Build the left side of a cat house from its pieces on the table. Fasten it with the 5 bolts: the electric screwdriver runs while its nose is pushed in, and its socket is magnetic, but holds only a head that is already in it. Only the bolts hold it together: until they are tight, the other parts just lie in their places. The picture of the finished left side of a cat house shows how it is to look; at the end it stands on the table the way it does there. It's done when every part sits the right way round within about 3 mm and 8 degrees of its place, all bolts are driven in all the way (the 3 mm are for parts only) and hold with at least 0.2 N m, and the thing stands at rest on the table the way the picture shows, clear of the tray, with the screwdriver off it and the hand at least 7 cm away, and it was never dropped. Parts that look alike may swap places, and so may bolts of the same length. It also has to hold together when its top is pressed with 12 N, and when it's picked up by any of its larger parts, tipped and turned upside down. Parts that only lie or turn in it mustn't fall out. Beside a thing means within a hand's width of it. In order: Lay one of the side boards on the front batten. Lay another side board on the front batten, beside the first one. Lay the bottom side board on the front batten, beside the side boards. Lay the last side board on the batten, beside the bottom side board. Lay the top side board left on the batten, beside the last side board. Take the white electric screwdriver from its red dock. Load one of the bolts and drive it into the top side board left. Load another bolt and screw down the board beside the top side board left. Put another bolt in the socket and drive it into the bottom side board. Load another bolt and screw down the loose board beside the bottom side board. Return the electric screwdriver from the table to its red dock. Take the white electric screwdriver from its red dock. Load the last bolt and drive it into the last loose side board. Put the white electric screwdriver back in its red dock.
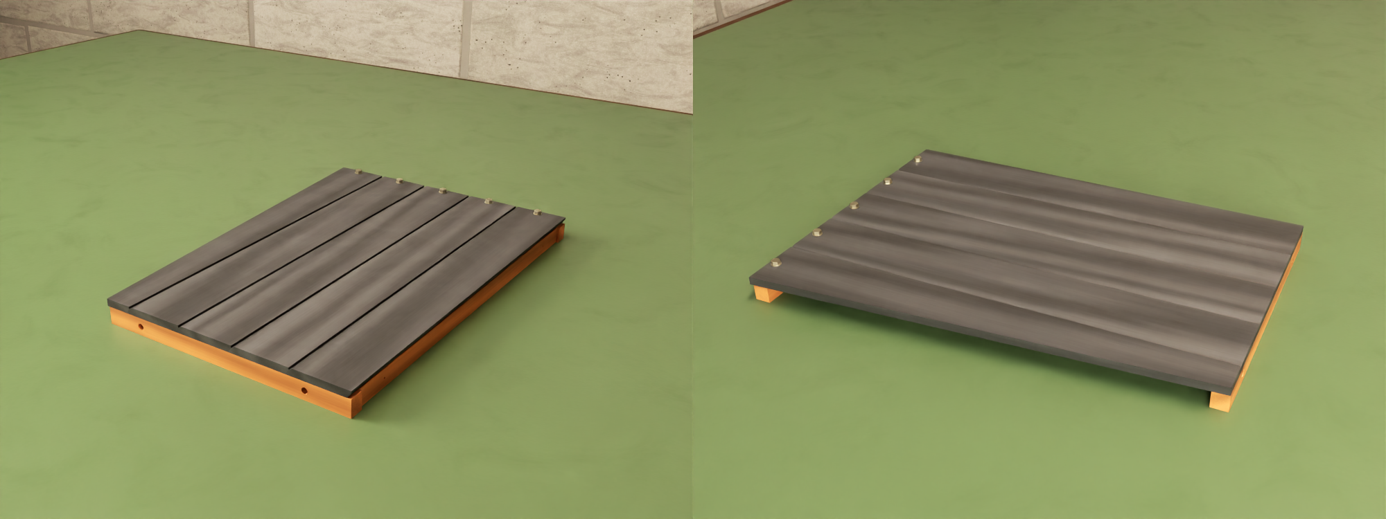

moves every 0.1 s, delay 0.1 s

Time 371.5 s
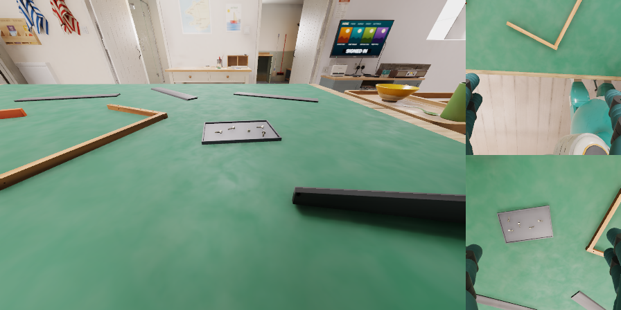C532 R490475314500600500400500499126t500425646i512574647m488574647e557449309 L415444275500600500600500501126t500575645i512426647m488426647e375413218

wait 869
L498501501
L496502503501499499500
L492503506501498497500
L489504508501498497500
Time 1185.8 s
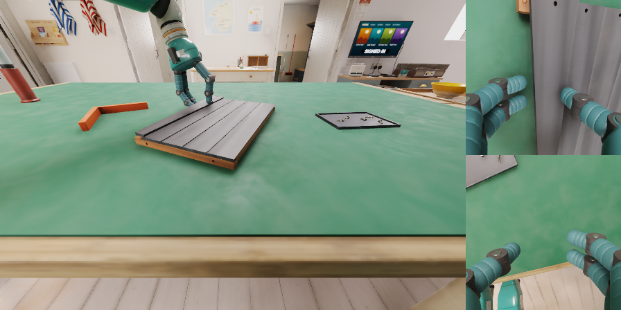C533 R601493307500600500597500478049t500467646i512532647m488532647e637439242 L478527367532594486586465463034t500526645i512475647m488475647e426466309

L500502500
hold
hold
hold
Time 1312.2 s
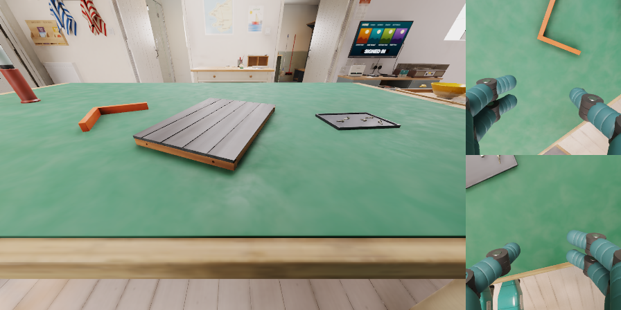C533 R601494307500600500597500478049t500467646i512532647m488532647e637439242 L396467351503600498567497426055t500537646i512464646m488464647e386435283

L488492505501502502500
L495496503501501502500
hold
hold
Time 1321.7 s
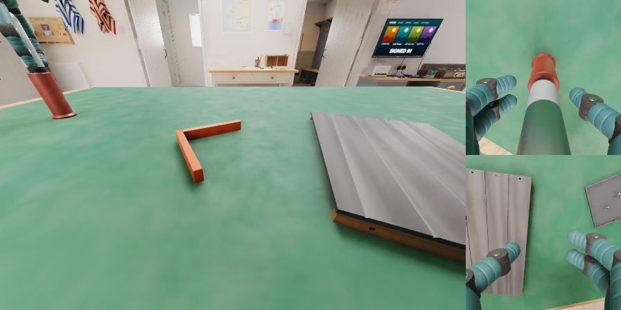C533 R599494305500600500597500477049t500467646i512532647m488532647e634440239 L389502352500600500564500423055t500537646i512464646m488464647e377448279

L500505499
L500506499
L500506500
L500505500
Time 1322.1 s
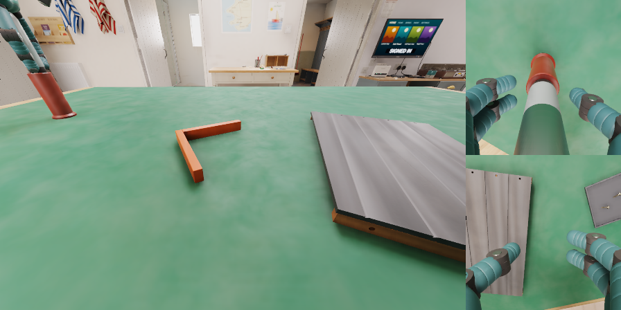C533 R599494305500600500597500477049t500467646i512532647m488532647e635440239 L389504352500600500564500424055t500537646i512464646m488464647e377449278

L500500500
hold
hold
hold
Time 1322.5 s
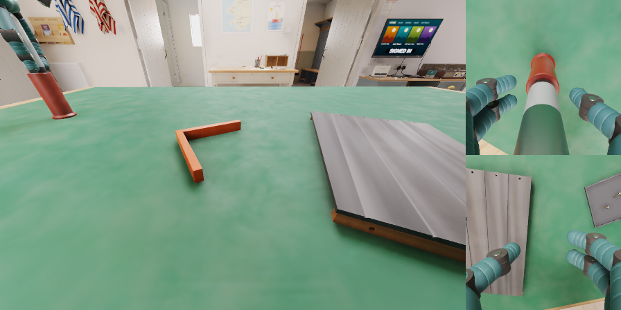C533 R599494305500600500597500477049t500467646i512532647m488532647e634440239 L389504352500600500564500424055t500537646i512464646m488464647e377449278

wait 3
Lt500495500i500505500m500505500
hold
Lt500495500m500505500
Lt500495500i500505500m500505500
Lt500495500i500505500m500505500
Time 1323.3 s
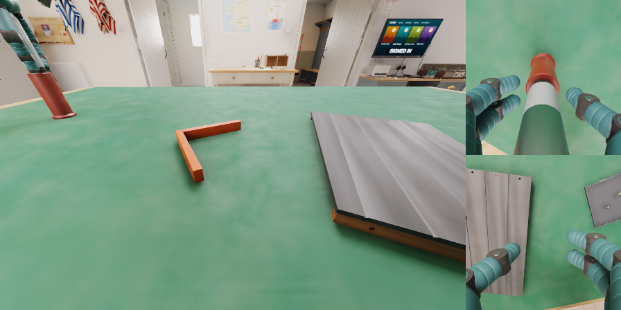C533 R599494305500600500597500477049t500467646i512532647m488532647e634440239 L389504352500600500564500424046t500532646i512468646m488469647e377449278

Lt500495500m500505500
Lt500494500i500504500m500505500
Lt500495500i500504500m500505500
Lt500495500i500504500m500505500
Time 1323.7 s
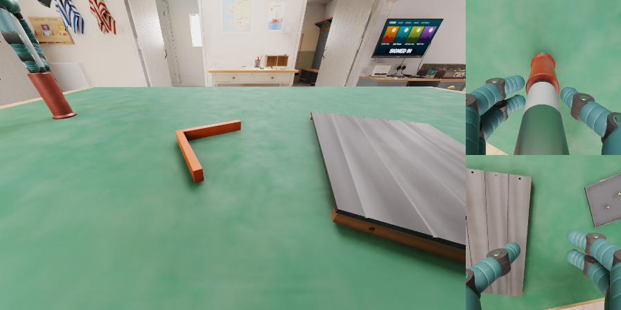C533 R599494305500600500597500477049t500467646i512532647m488532647e634440239 L389504352500600500564500423034t500525646i512474646m488475647e377449278

Lt500495500i500504500m500505500
Lt500495500i500504500m500505500
Lt500500499i500504501m500505500
Li500504501m500505500
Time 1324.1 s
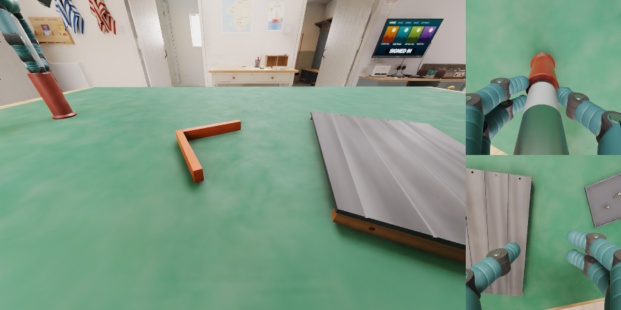C533 R599494305500600500597500477049t500467646i512532647m488532647e634440239 L389504352500600500564500423025t500521646i512478646m488480647e377449278

Lt500500499i500505500m500500499
Li500506499
Lt500500501i500503499
Lt500491497i500507497m500509497
Lt500479492i500516494m500518495
Lt500470485i500524490m500525491
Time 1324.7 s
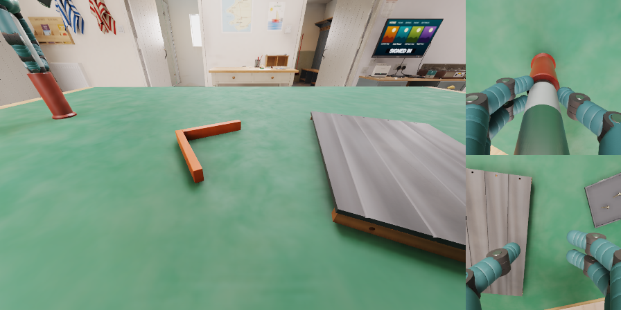C533 R599494305500600500597500477049t500467646i512532647m488532647e634440239 L389504352500600500564500424022t500521645i512482647m488482646e377449278

Li500523490
Li500523490m500524490
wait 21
Lm500524489
hold
hold
hold
hold
hold
hold
hold
hold
hold
hold
Li500522491
hold
hold
hold
hold
hold
hold
hold
hold
hold
hold
hold
hold
hold
hold
hold
hold
Lm500525489
hold
hold
hold
hold
hold
hold
hold
hold
hold
hold
hold
hold
hold
Rt500499500i500501500m500501500 Lm500525488
Rt500490502i500509502m500509502
Rt500476504i500519503m500519503
Rt500466501i500533501m500533501
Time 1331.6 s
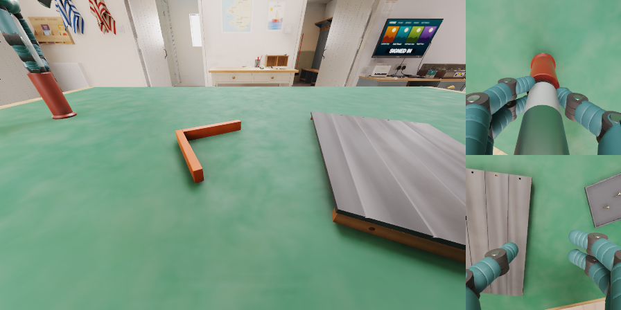C533 R599494305500600500597500477067t500457648i512541649m488541649e635440239 L389504352500600500564500424019t500520645i512484646m488483646e377449278

Rt500469498i500532498m500533498
Rt500482497i500522497
Rt500491497i500511497m500511497
Rt500495498
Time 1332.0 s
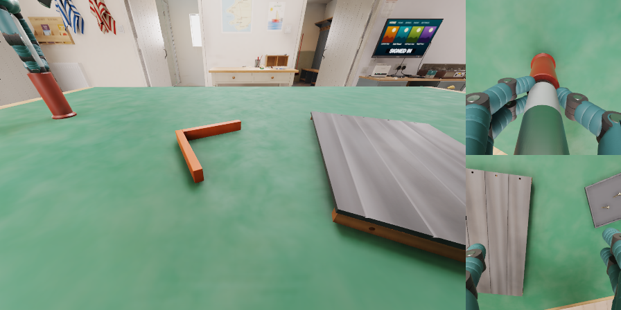C533 R599494305500600500597500477126t500427647i512572647m488573647e635440239 L389504352500600500564500424019t500520645i512484646m488483646e377449278

hold
Rt500499500
hold
Rt500501500
hold
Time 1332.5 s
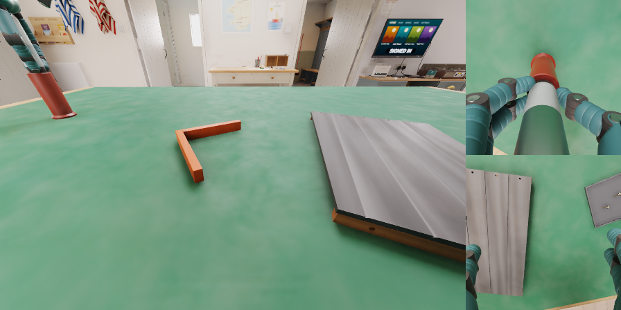C533 R599494305500600500597500477126t500425645i512574646m488574646e635440239 L389504352500600500564500424019t500520645i512484646m488483646e377449278

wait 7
R499500500500499500500t500506500i500495500m500495500 L500498500i500521491
R497501500500494500500t500512500i500488500m500488500 L501490499
R494502501500488500500t500512500i500488500m500488500 L501481499
R490504501500480500500t500510500i500489500m500489500 L501472500
R487505501500474500500t500507500i500489500m500489500 L500466500
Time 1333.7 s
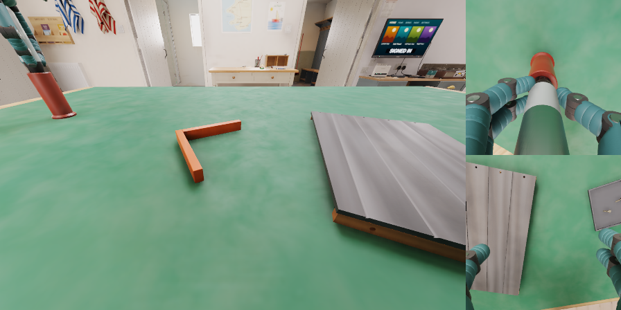C533 R597494305500600500599500489108t500437646i512562647m488562647e634439241 L389499352500600500564500424019t500520645i512484647m488483646e377446278

R485506502500470500500t500505500i500488500m500489500 L500462500
R485507503500468501500t500505500i500489500m500489500 L500459500
R484507502500466501500t500506500i500488497m500489498 L501455500
R484507502500466500500t500508499i500488492m500488493 L506455498499500499500
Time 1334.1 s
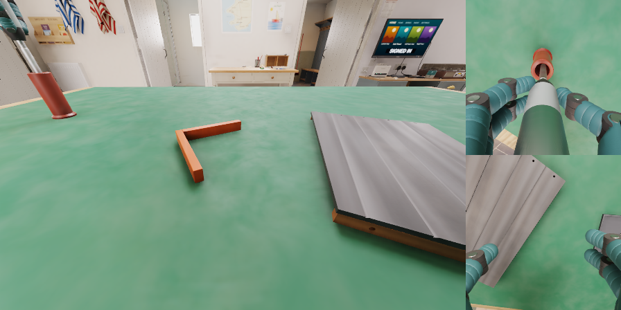C533 R590497306500600500594500535088t500444646i512549647m488549647e633437245 L389482352500600500564500423019t500520645i512484647m488483646e380441280

R484507501500466500500t500508500i500487487m500488488 L520464496496501495500
R484508501500466501500t500509498i500488487m500488486 L534477494494503492500e514487509
R485508501500466501500t500509494i500489491m500489490e495495511 L544491493492503490500
R485507502500466501500t500509491i500490496m500489495 L548501492491503489500
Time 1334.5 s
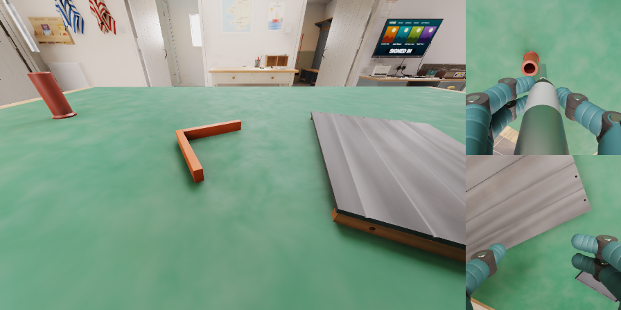C533 R583501307500600500564501577061t500454645i512531633m488532633e631436251 L400469350508599494562490422019t500520645i512484647m488483646e386436284

R484507502500466500500t500510488i500490499m500490499 L550507492491503488500
R484509501500467500500t500511489i500488500m500488500 L550509492491503488500
R483507501500466501500t500510493i500489500m500488500 L549506492491503488500
R484507501500466501500t500507497i500495500m500495500 L550505493491503488500e512506512
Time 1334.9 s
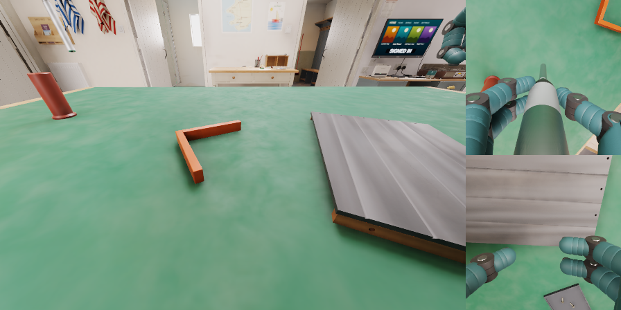C533 R576504307500600499518501598034t500468631i512519631m488520631e629434257 L422472345524595479555469422019t500520645i512484647m488483646e390440289

R484508502500466501500t500506500i500496500m500495500 L549507493492503488500
R484508502500466501500t500505500 L549509493492503488500
R484508501500466501500t500511500 L549510493491503488500
R484507501500466501500t500504499i500498499m500498499 L549507493491503488500
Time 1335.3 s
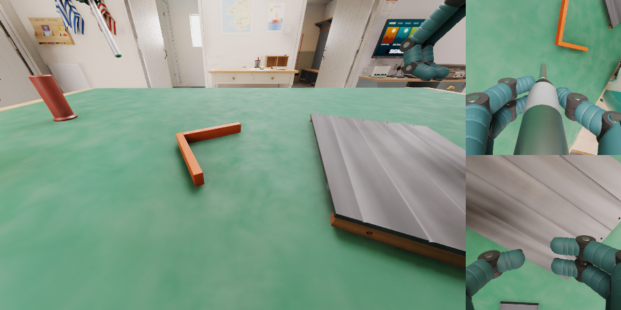C533 R569508308499600499467501595021t500476630i512514631m488514631e626434263 L444476342539586466544451425019t500520645i512484647m488483646e395445295

R484507501500466501500t500509496i500493497m500493497 L550507492491503488500
R484507501501467501500t500512493i500489494m500489494e490497513 L549507491492503489500e516513512
R484507502501467501500t500513493i500490494 L544507492493502490500
R484506502500466501500t500508497i500495497m500496497 L536505494494502491500
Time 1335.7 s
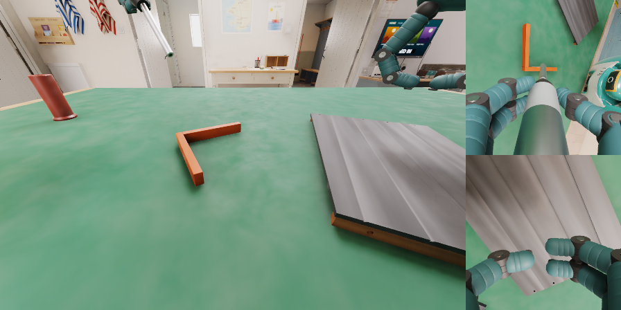C533 R562512309499600499425500567001t500488625i512506627m488506627e622434269 L465479337550573454531435431019t500520645i512484647m488483646e403451300

R484507502500466501500t500496506i500509505m500509505 L526503496495502493500
R485508502500466501500t500494506m500510505 L517503498497501496500
R485507502500466501500t500494505i500508504e489500514 L507501499499500498500m500526487
R484506502501466501500
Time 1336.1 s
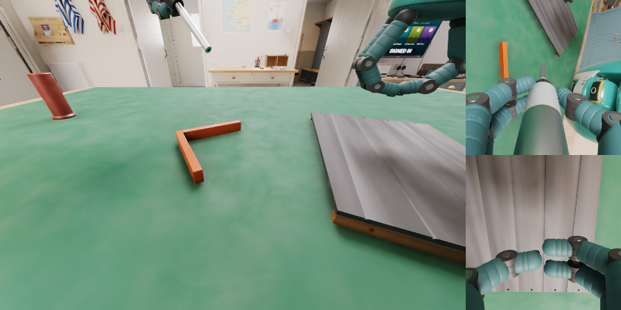C533 R555514310498600498402499521006t500488628i512511630m488511630e617433276 L476480336555566448524428435019t500520645i512484647m488483646e406454302

R483506502501466501500 L499499500
R483507502500466501500 L500499500
R484507502500466501500
R483506502501466501500e487501513
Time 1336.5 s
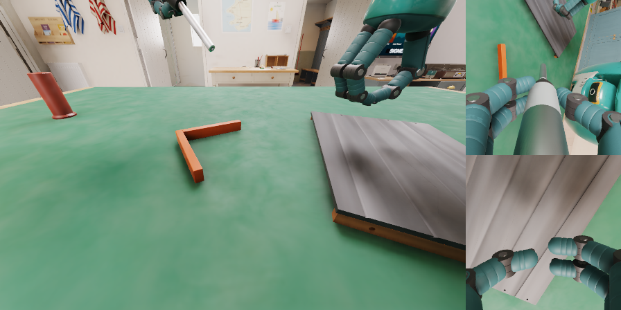C533 R548516311498600498405498470010t500486629i512513630m488513630e612435283 L476479336555565448524428435019t500520645i512484647m488483646e406454302

R483507502501467501500 Le500496500
R484507501500467501500
R487506501500470501500
R489506501500475501500
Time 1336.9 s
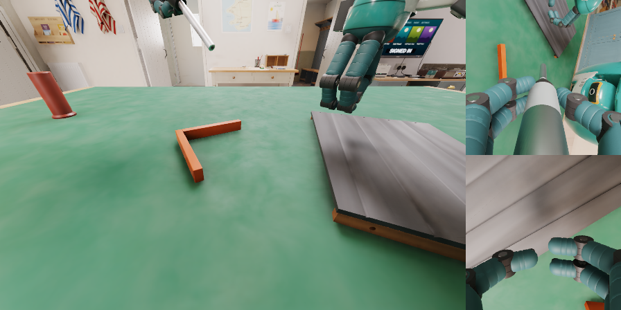C533 R541519312498600497431497428010t500486629i512513630m488513630e607436288 L476479336555565448524428435019t500520645i512484647m488483646e406452302

R492503501500482501500
R494502501500489501500
R497501501501495500500
hold
